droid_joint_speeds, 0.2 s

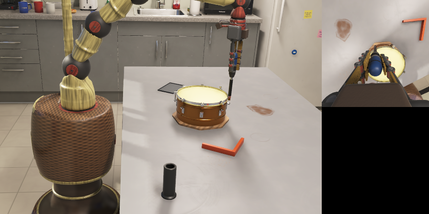R joints 11 29 10 59 0 82 24, 718 -133 257, 1 0 -100, -57 -82 -1, 30. Torso joints 41. Base. Camera 264 -1623 694, 9 92 -39, 100 -8 3

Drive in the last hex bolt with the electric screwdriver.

[0.00, 0.01, -0.03, -0.04, 0.00, 0.05, 0.00, 1.00, 0.000, 0.000, 0.000, 0.00]
